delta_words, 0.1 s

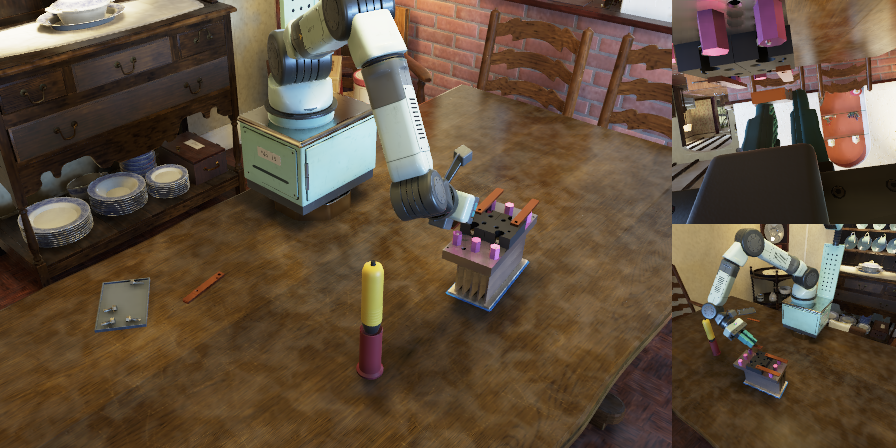R 241 676 1084, 50 53 69, -82 2 57, 15. Camera 877, 0 55 84, 100 0 0

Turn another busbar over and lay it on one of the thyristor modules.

R right 2 down 22 away 1 tipaway 1 tipleft 1 close 15
